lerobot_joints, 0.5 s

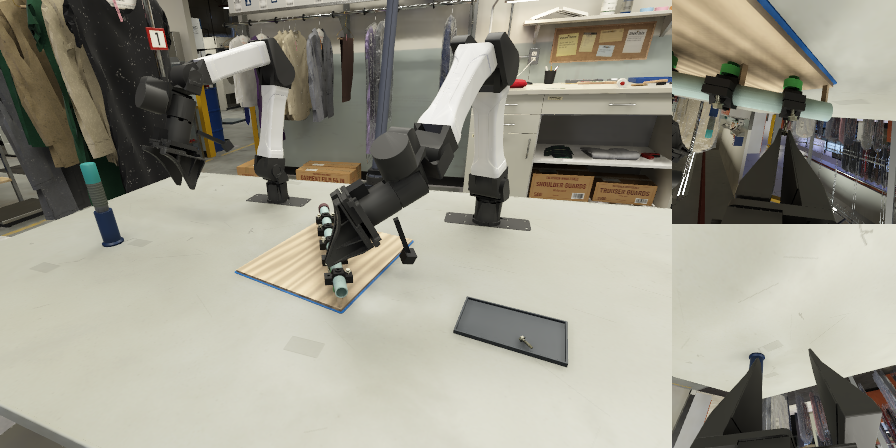R joints -23 -13 116 53 88 -4, 312 -402 127, 40 -12 -91, 31 95 0, 61. L joints 21 17 115 -7 57 -22, 478 53 75, 44 -76 -48, 87 50 1, 8. Camera 971 268 381, -84 -35 -41, -37 93 -4
{"right_j1.pos": -22.7, "right_j2.pos": -13.4, "right_j3.pos": 115.9, "right_j4.pos": 53.1, "right_j5.pos": 87.8, "right_j6.pos": -4.5, "right_grip.pos": 82, "left_j1.pos": 21.1, "left_j2.pos": 16.6, "left_j3.pos": 115.5, "left_j4.pos": -7.0, "left_j5.pos": 56.7, "left_j6.pos": -21.8, "left_grip.pos": 11}

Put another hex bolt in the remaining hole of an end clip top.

{"right_j1.pos": -22.7, "right_j2.pos": -13.4, "right_j3.pos": 115.9, "right_j4.pos": 53.1, "right_j5.pos": 87.8, "right_j6.pos": -4.5, "right_grip.pos": 82, "left_j1.pos": 21.3, "left_j2.pos": 17.4, "left_j3.pos": 116.6, "left_j4.pos": -9.0, "left_j5.pos": 56.8, "left_j6.pos": -21.7, "left_grip.pos": 0}
